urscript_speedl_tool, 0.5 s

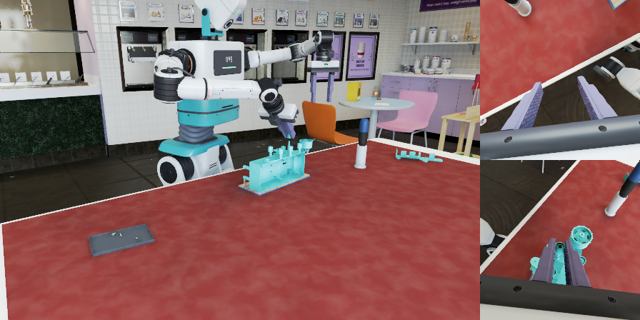R 182 292 1258, 39 69 61, 84 1 -54, 16. L 359 202 1545, 0 100 0, -97 0 -25, 66. Base. Camera 462, 0 30 95, 100 1 0

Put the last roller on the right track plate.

speedl(in_tool([-0.002, 0.001, 0.009, 0.00, 0.01, -0.01]), a=5) # right
rq_move(255) # right
speedl(in_tool([0.000, 0.000, 0.000, 0.00, 0.00, 0.00]), a=5) # left
rq_move(124) # left
set_base([0.000, 0.000, 0.000])
